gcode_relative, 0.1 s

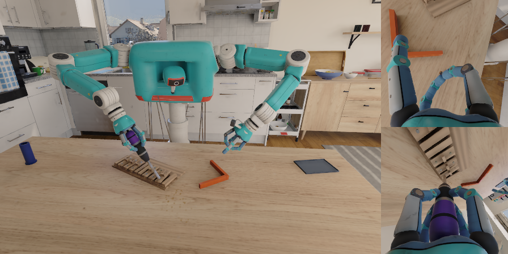R 477 -62 156, 12 51 -85, 10 85 52, 29, tips 0 -21 123, 21 0 122, 0 22 122, -22 0 122. L 324 285 90, 1 -67 -74, -26 -72 64, 0, tips 0 4 111, 83 0 118, 0 -7 111, -84 0 117. Base. Camera 1140 234 535, -91 -12 -40, -13 99 -2

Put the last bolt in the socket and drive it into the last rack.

T1 G91 G1 X0.0 Y0.0 Z0.0 A0.0 B0.0 C0.0 S14.1
T1 M100 (ring) -1.0 0.0 0.0
T2 G91 G1 X0.7 Y-9.3 Z1.8 A-0.8 B-4.8 C-4.8 S0.0
